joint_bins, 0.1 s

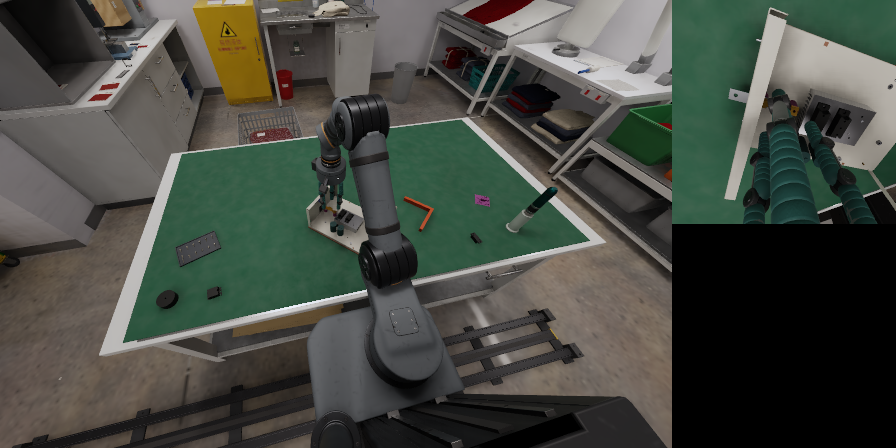R joints 3 -10 34 99 -14 54 -23, 600 39 85, 0 1 -100, 26 -97 -1, 50. Torso joints 681. Base. Camera 12 153 747, 58 -13 -80, -22 -98 0

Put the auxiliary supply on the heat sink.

128 128 127 128 128 128 128 102 128 128 128 128
